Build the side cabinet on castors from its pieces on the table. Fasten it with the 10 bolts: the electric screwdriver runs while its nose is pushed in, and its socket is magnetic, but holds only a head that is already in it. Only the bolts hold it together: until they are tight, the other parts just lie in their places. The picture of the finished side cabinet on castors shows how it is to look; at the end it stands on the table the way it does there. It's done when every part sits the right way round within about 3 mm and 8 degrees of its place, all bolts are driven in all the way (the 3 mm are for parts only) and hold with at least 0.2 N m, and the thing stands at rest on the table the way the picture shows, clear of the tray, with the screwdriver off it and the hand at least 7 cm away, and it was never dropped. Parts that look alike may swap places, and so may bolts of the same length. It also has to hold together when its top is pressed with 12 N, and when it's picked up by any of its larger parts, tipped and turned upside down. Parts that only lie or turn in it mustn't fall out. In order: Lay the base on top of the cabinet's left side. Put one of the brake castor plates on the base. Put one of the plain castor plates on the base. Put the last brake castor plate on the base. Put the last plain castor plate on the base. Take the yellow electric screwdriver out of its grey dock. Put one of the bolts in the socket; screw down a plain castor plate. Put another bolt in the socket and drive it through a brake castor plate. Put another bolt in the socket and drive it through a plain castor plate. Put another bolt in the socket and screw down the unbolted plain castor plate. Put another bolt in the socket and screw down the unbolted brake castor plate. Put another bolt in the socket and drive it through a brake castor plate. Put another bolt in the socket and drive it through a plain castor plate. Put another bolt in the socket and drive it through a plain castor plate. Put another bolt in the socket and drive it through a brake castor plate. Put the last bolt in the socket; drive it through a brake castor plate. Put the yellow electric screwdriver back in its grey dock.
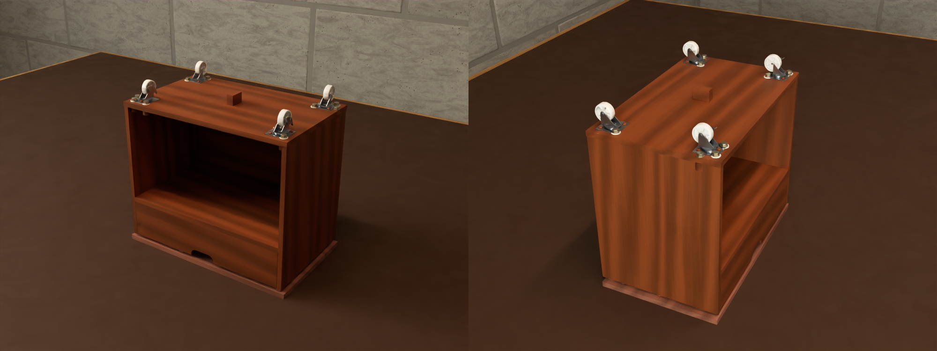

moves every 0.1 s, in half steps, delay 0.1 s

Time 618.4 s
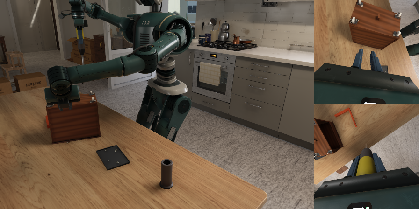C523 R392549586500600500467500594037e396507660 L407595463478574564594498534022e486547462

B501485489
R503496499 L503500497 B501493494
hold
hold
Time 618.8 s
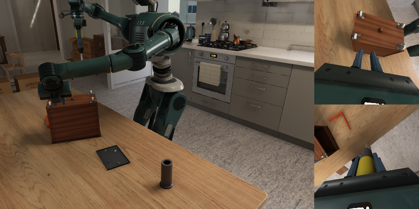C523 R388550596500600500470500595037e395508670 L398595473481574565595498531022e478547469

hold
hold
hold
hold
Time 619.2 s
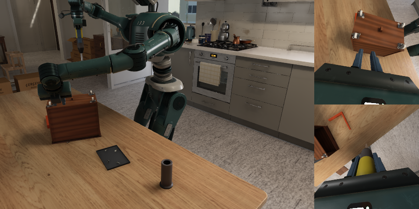C523 R388549596500600500470500595037e395508670 L399595473480574565595498531022e478547468

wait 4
R500500500 L500502500
R500510500 L500512500
R500522500e500526500 L500526500e500526500
R500534500e501542498 L500538500e503542499
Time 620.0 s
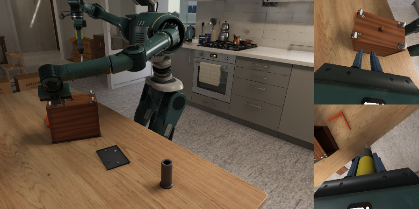C523 R388551596500600500470500595037e395508670 L399597473480574565595498531022e477547469

R500544500e503552499 L500546500e503552497
R500550500e503556499 L500552500e501556498
R502560501e503562499 L500560500e501562498
R502564501e504566499 L500566500e501566496
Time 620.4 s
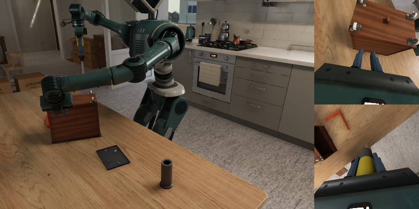C523 R388563596500600500470500595037e394519670 L399608473480574565595498531022e478558469

R501564498e507570498 L500568500e502570494
R501562498e509570497 L500566500e503570492
R500560500e513566498 L498562499e502566488
R500554500e515560499 L498556499e503562486
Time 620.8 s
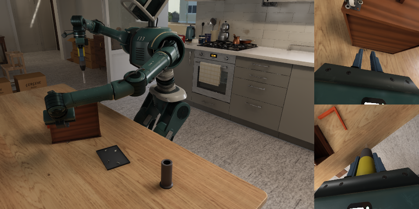C523 R388577596500600500470500595037e393533670 L399623473480574565595499531022e477572470

R500544500e516552497 L498548499e503554484
R500534500e518542497 L501538498e504544482
R500522500e518530497 L499524497e504532482
R503508499e516516497 L498512499e503518484
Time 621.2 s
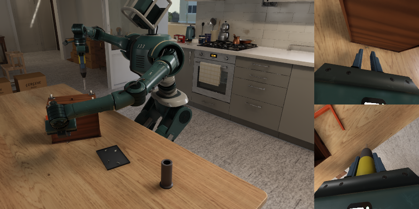C523 R388587596500600500470500595037e393544670 L399633473480574565595499531022e477583470

Re514506496 Le503508486
R500496500
hold
hold
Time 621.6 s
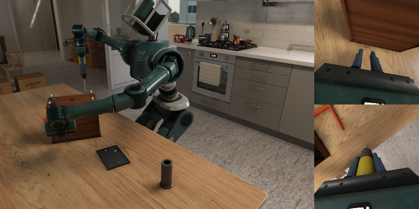C523 R388588596500600500470500595037e394546670 L399634473480574565595498531022e478586469

L502502501
hold
hold
hold
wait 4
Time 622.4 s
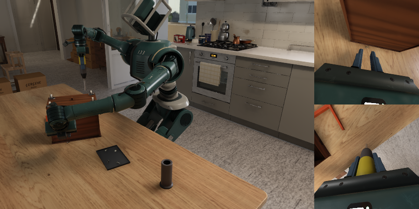C523 R388588596500600500470500595037e394546670 L399634473480574565595498531022e478585469

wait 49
L500500500500500500496
L499504504
L499512510498498499500
L497520516
L497524522
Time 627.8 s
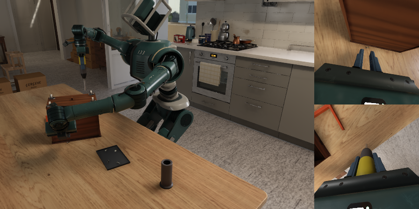C523 R388588596500600500470500595037e394546670 L398635474480574564595498531018e478586468

L496528526
L494530523
L496526520
L497520516
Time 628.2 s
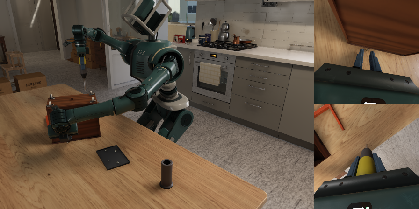C523 R388588596500600500470500595037e394546670 L397641479480574564595498532018e479589469

L499510510
hold
hold
L501500498
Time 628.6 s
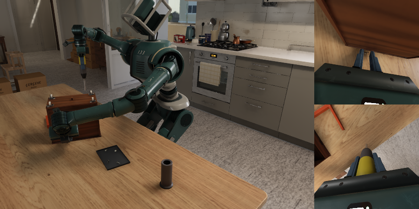C523 R388588596500600500470500595037e394546670 L397644481480574564595498532018e479590469

hold
L500500500
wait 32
L499502502
L498504506
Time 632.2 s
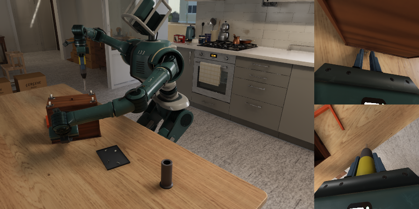C523 R388588596500600500470500595037e394546670 L397644481480574564595498532018e479590469

L499504508
L499506508
L499506508
L497506508
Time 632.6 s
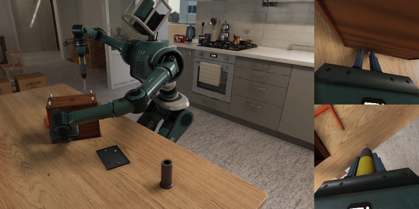C523 R388588596500600500470500595037e394546670 L397645483480574564595498532018e479591470

L498506506
L498506506
L500498500
L499494502
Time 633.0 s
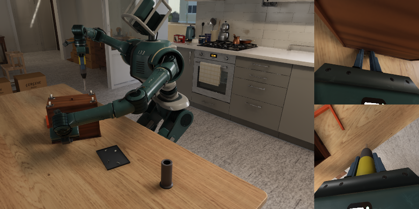C523 R388588596500600500470500595037e394546670 L397646483480574564595498532018e479592470

hold
hold
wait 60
L497500503
hold
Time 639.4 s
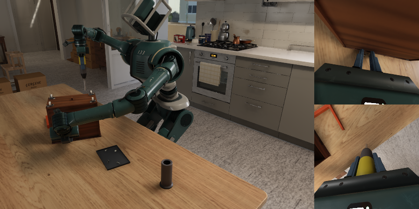C523 R388588596500600500470500595037e394546670 L397646483480574564595498532018e479591470

L499498504
hold
hold
hold
L499500504500500500500
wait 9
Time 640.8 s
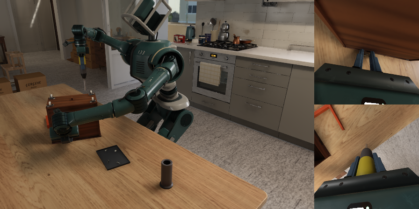C523 R388588596500600500470500595037e394546670 L396646483480575564595498532018e478591470

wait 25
L497500501
L498504499
L498506499
L499506502
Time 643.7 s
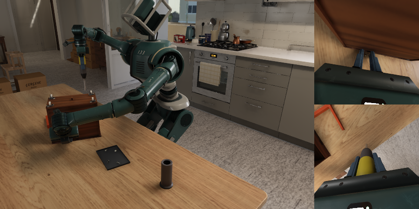C523 R388588596500600500470500595037e394546670 L396646483480575564595498532018e478591470

L498504506
L499502508
hold
hold
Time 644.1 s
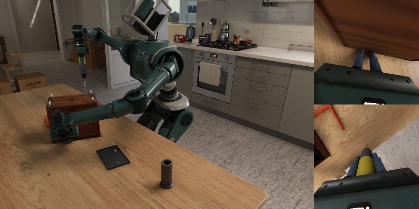C523 R388588596500600500470500595037e394546670 L396647483480575564595498532018e478592470

hold
L498498506
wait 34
L497500508503500503500
L497500508505500504500
L499498508
L499498508
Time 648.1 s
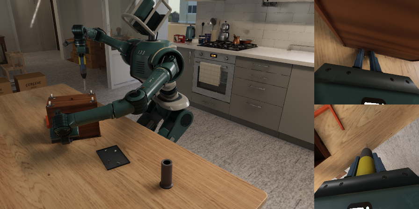C523 R388588596500600500470500595037e394546670 L396647484479573565595499532018e478592470

hold
L499500504
L500502500
L501502498
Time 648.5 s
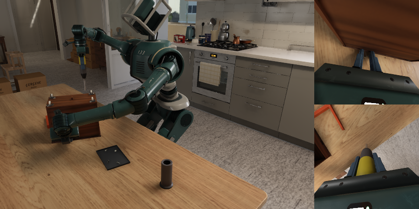C523 R388588596500600500470500595037e394546670 L396646484479573565595499532018e479592470

hold
hold
hold
hold
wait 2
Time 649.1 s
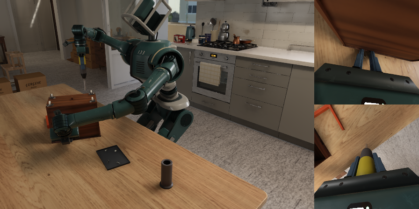C523 R388588596500600500470500595037e394546670 L396647484479573565595499532018e478592470

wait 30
L503500499
L503500497500500500497
hold
L500500500500500500497
hold
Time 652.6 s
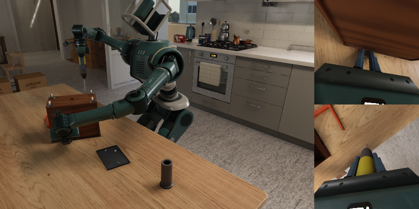C523 R388588596500600500470500595037e394546670 L396647484479573565595499532015e479592470

L500500500500500500497
hold
L500500500500500500497
hold
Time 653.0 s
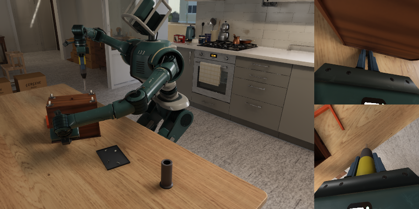C523 R388588596500600500470500595037e394546670 L396647484479573565595499532008e479592470

hold
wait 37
L501498498
L503496492
L504492487
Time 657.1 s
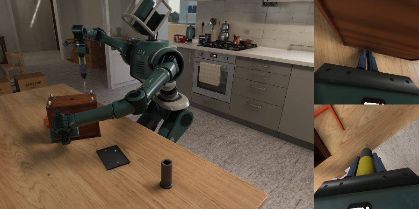C523 R388588596500600500470500595037e394546670 L396647484479573565595499532006e479592470

L506490483
L508488482
L517486474500502500500
L528484467500506500500
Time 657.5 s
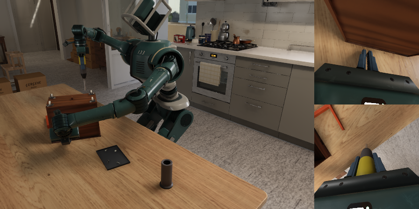C523 R388588596500600500470500595037e394546670 L398644480479573565595499531006e479591469

L542482461500508500500
L553482461500508500500
L563482464500508500500
L570484468500508500500
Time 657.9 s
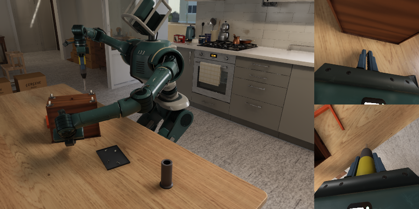C523 R388588596500600500470500595037e394546670 L408640471483573566597499526006e484589466

L571490471500508500500
L568492472500508500500
L568490478500510500500
L567490482500510500500
